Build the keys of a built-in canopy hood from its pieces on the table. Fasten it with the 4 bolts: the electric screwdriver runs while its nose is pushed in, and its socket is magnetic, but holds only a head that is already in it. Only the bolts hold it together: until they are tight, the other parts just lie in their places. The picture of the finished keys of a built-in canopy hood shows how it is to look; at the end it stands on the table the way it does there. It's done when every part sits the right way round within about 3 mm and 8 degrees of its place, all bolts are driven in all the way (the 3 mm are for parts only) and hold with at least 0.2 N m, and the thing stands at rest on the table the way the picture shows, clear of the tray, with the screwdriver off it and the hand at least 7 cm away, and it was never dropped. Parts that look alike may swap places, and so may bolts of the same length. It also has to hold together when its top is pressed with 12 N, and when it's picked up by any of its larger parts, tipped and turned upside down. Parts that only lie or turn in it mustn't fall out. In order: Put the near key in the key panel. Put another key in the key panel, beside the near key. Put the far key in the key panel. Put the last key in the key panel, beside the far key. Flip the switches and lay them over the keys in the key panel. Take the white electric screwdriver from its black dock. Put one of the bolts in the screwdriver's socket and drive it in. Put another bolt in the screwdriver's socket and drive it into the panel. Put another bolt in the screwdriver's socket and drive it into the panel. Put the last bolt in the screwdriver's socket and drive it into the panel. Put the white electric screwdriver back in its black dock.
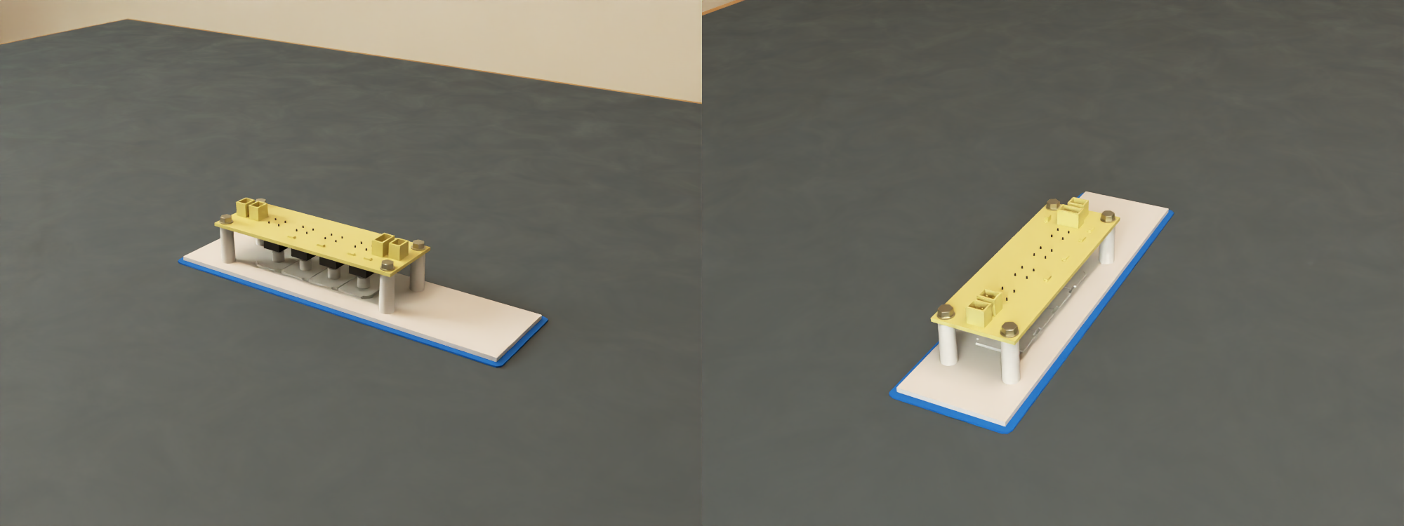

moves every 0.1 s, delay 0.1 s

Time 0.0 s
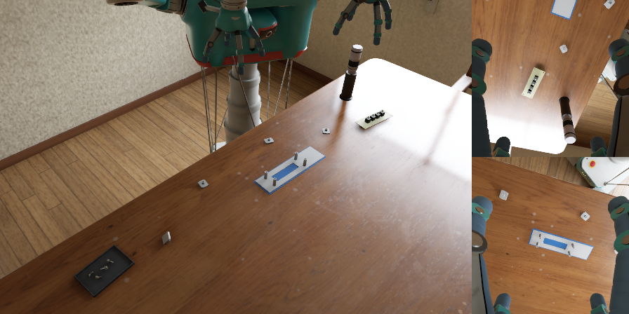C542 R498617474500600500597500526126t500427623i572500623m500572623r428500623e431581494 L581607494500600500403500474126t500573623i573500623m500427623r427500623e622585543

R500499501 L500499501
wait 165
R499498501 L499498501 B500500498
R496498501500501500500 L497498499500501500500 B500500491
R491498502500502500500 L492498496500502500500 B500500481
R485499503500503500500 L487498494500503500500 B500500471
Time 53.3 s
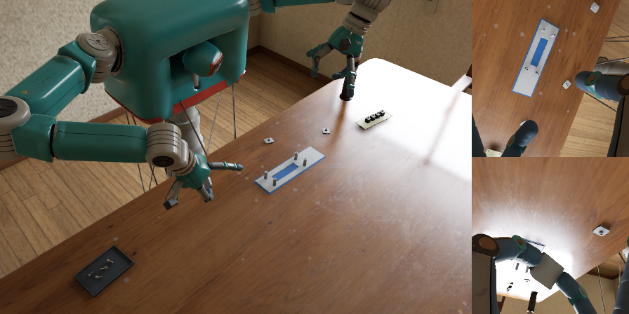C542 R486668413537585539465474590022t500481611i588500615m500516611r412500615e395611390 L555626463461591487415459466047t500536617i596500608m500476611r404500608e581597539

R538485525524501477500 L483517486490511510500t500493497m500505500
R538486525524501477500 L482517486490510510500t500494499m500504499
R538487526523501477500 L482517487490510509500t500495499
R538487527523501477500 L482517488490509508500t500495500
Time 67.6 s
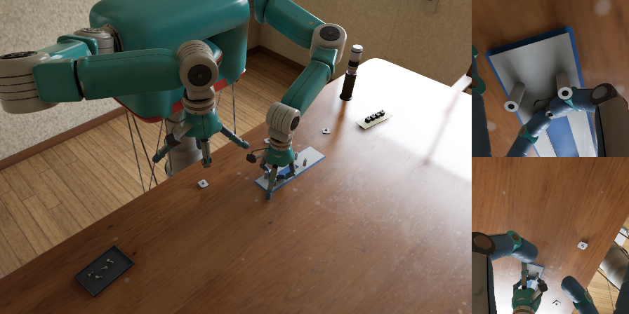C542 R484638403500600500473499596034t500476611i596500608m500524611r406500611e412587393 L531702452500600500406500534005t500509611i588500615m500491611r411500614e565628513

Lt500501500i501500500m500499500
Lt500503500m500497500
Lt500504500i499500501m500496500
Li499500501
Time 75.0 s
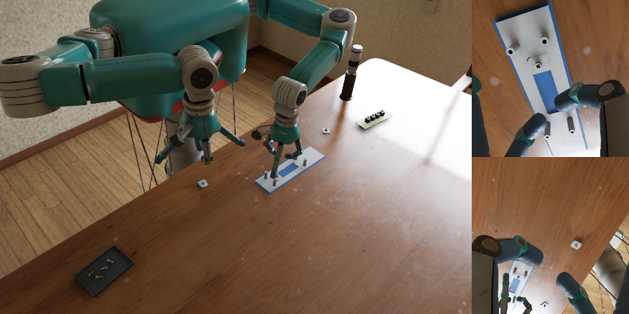C542 R483645412500600500463499593021t500483612i596500608m500517612r407500611e413589392 L534685459500600500406500534015t500514611i592500612m500486611r404500609e571618518

R496529538500486499500t500504497i499500501m500493496r498500498 L521476539
R496530536500485499500t500509493i496500503m500485489r500500499 L522479541
R496532534500485500500t500501500i500500499m500501500r497500497e518512498 L523484543
R496534533500485500500t500498502i501500499r494500495 L524488544
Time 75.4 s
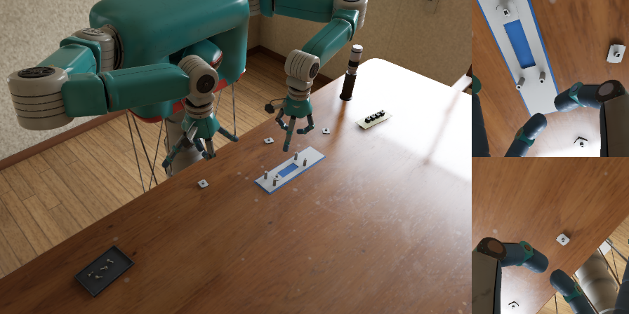C542 R481658427500600500444500583004t500490607i594500610m500507606r409500613e418594391 L543676476500600499406501534015t500514611i592500612m500486611r404500609e581611534

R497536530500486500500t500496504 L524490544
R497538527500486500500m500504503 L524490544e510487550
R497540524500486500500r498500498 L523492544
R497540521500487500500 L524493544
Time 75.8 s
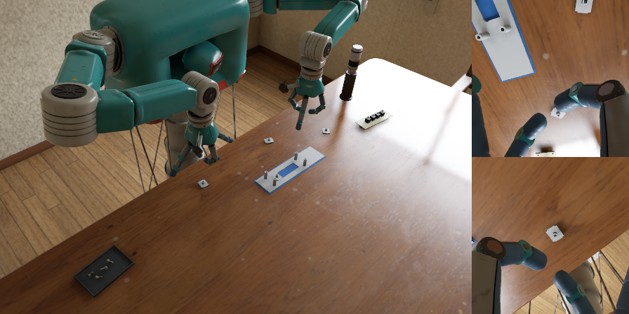C542 R479675439500600500428500569014t500486611i596500608m500514611r404500608e428602391 L554672495500600500406500534015t500514611i592500612m500486611r404500609e587607555

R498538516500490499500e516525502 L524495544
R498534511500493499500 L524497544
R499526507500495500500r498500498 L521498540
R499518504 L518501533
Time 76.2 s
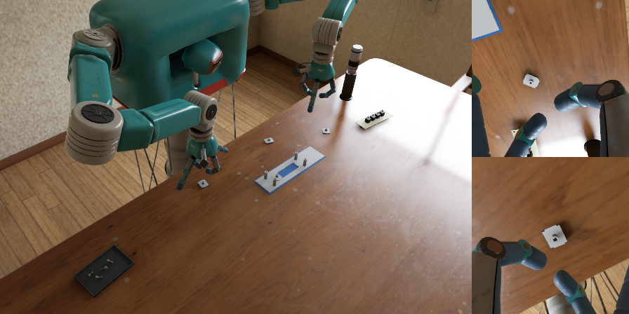C542 R478691446500600500419500559015t500486611i596500608m500514611r406500610e435614392 L564671514500600500406500534015t500514611i592500612m500486611r404500609e586602579

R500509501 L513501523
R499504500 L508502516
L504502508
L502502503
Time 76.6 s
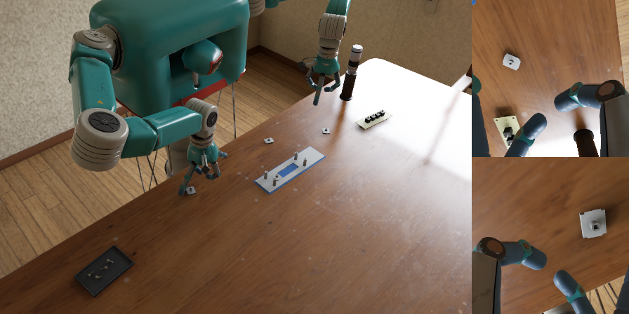C542 R478696446499600500418499558015t500486611i596500608m500514611r406500610e436618392 L569672523500600500406500534015t500514611i592500612m500486611r404500609e582601592

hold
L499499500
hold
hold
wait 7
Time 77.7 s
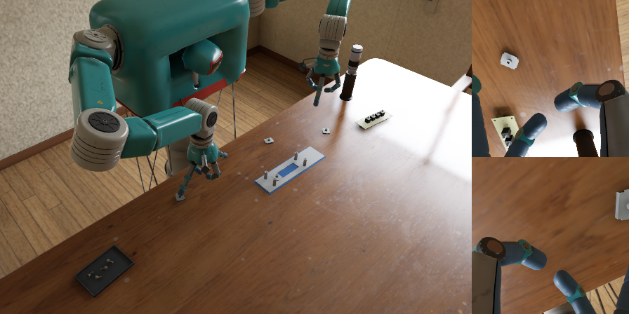C542 R478696446499600500418499558015t500486611i596500608m500514611r406500610e436618392 L569673523500600500406500534015t500514611i592500612m500486611r404500609e582601592

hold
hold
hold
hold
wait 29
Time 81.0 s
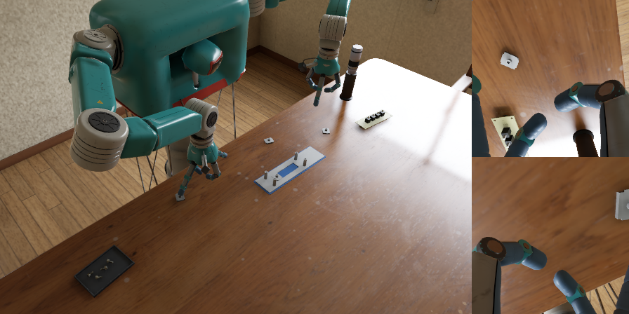C542 R478696446499600500418499558015t500486611i596500608m500514611r406500610e436618392 L569673523500600500406500534015t500514611i592500612m500486611r404500609e582601592

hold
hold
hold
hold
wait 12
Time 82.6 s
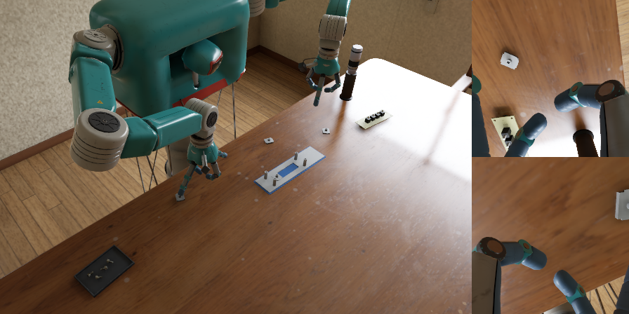C542 R478696446499600500418500558015t500486611i596500608m500514611r406500610e436618392 L569673523500600500406500534015t500514611i592500612m500486611r404500609e582601592

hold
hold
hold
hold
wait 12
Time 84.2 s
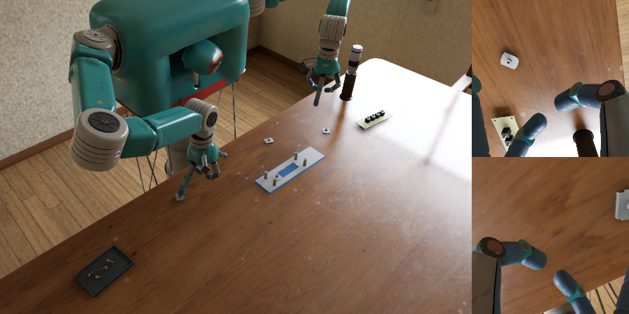C542 R478696446499600500418499558015t500486611i596500608m500514611r406500610e436618392 L569673523500600500406500534015t500514611i592500612m500486611r404500609e582601592

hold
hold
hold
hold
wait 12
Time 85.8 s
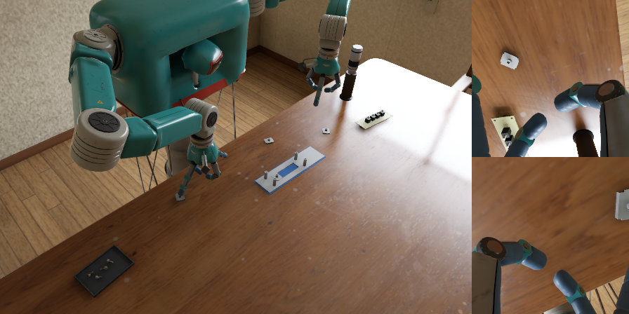C542 R478696446499600500418499558015t500486611i596500608m500514611r406500610e436618392 L569673523500600500406500534015t500514611i592500612m500486611r404500609e582601592

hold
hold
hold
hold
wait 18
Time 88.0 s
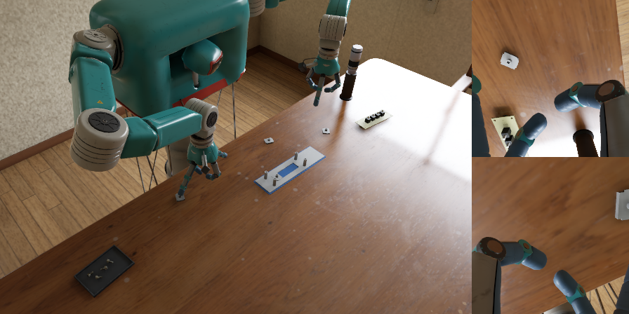C542 R478696446499600500418500558015t500486611i596500608m500514611r406500610e436618392 L569673523500600500406500534015t500514611i592500612m500486611r404500609e582601592

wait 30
R499495499500502499500
R497489497500506499500
R492483493500511500500
R488479487500517500500
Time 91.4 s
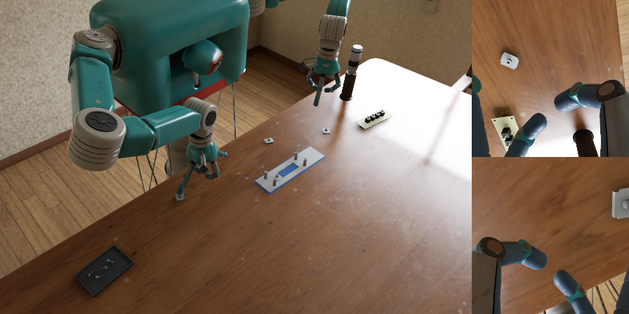C542 R478694445500600500421500561015t500486611i596500608m500514611r406500610e435617392 L569673523500600500406500534015t500514611i592500612m500486611r404500609e582601592

R483482482500523500500
R479489478500527500500e464488495
R478501479500526501500
R482511482500522500500
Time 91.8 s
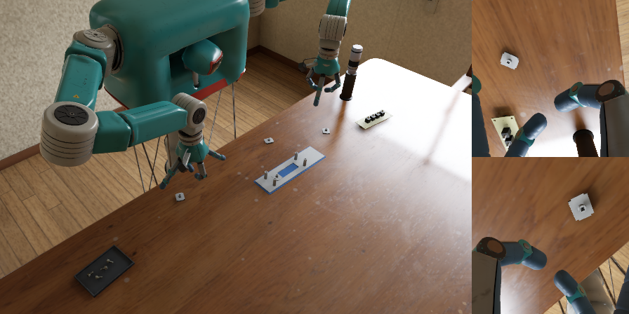C542 R471688438500600500444500583015t500486611i596500608m500514611r406500610e422612389 L569673523500600500406500534015t500514611i592500612m500486611r404500609e582601592

R487517487500515500500
R493516492500509500500
R497511497
R499505500
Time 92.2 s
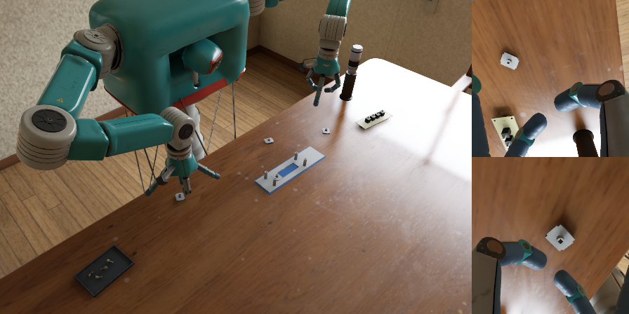C542 R466694432500600500466500594015t500486611i596500608m500514611r406500610e413615389 L569673523500600500406500534015t500514611i592500612m500486611r404500609e582601592

hold
hold
hold
hold
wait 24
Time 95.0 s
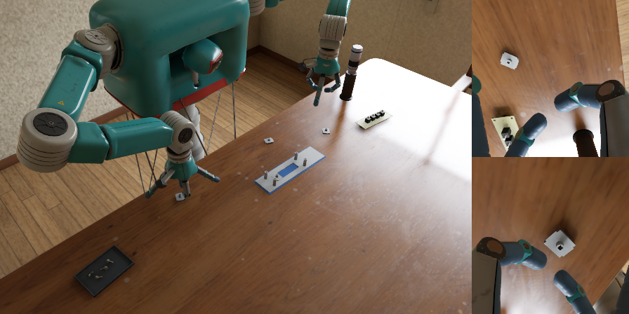C542 R466696432500600500466500594015t500486611i596500608m500514611r406500610e413616389 L569673523500600500406500534015t500514611i592500612m500486611r404500609e582601592

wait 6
R499499500
R498502500500501500500
R497505500
R496505499500502500500
R496505499
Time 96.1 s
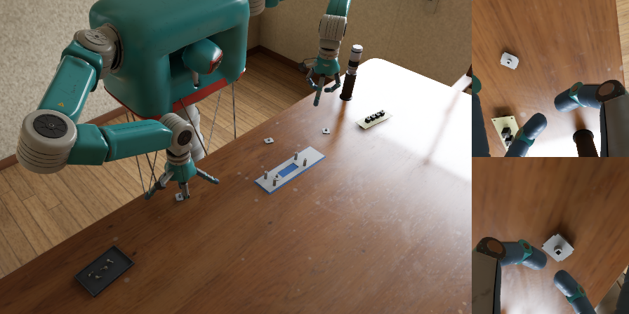C542 R465698431500600501467500594015t500486611i596500608m500514611r406500610e413617389 L569673523500600500406500534015t500514611i592500612m500486611r404500609e582601592

R496505499
R497505499
R497504499
R497503500
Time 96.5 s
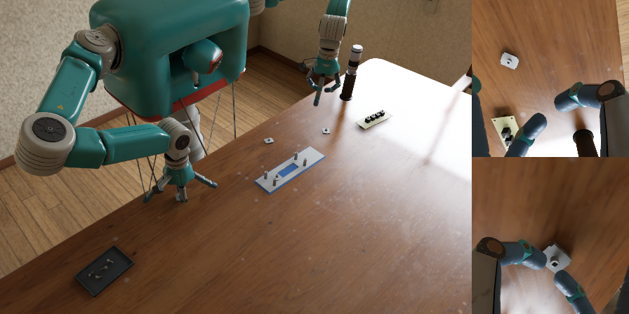C542 R463701431500600500468500595015t500486611i596500608m500514611r406500610e411619389 L569673523500600500406500534015t500514611i592500612m500486611r404500609e582601592

R497503500
R498503500
R498501500
hold
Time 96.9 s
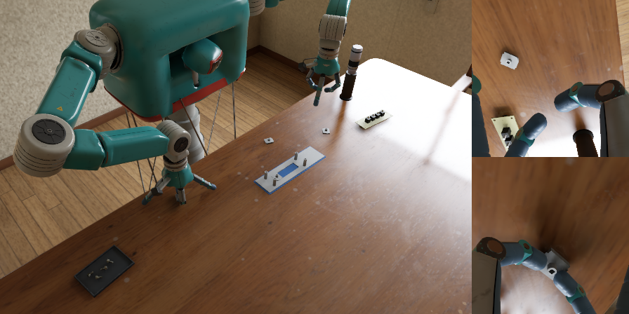C542 R463702431500600500468500595014t500487611i596500608m500514611r406500610e411620389 L569673523500600500406500534015t500514611i592500612m500486611r404500609e582601592

R499500500
Rt500503501m500496501r498500498
Rt500504501
Rm500496501
Rt500504500
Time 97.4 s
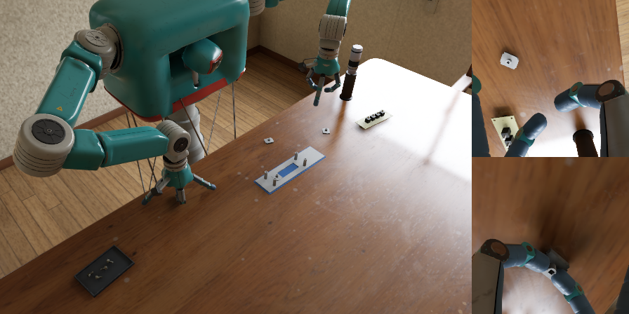C542 R463702431500600500468500595007t500490611i596500608m500511611r406500610e411620389 L569673523500600500406500534015t500514611i592500612m500486611r404500609e582601592

Rt500504500m500501500
Rt500501499i499500501m500498498r499500499
Ri496500503r500500499
Rt500499500i495500504m500497499r501500500
Ri495500504
